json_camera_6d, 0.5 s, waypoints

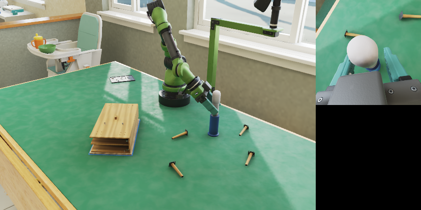R 243 12 1364, 68 72 12, -29 41 -87, 62. Camera 717, 0 -91 -42
{"arm": {"position": [0.243, 0.012, 1.364], "rotation": [0.674, -0.556, -0.486, -0.287, 0.410, -0.866], "gripper": 0.062}}

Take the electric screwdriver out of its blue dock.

{"arm": {"position": [0.243, 0.012, 1.364], "rotation": [0.674, -0.557, -0.485, -0.286, 0.408, -0.867], "gripper": 0.018}}
